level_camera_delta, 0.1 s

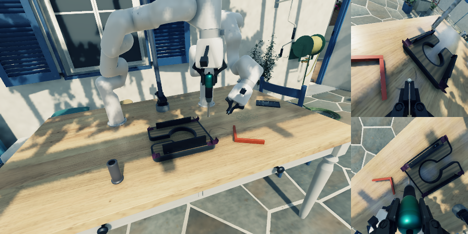R 124 167 642, 0 100 0, -93 0 37, 36. L 262 373 759, -62 64 -45, -78 -43 45, 2. Camera 487, -4 46 89, 100 8 0

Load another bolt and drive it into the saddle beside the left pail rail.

R500496507500495500464 L450501485476516493498
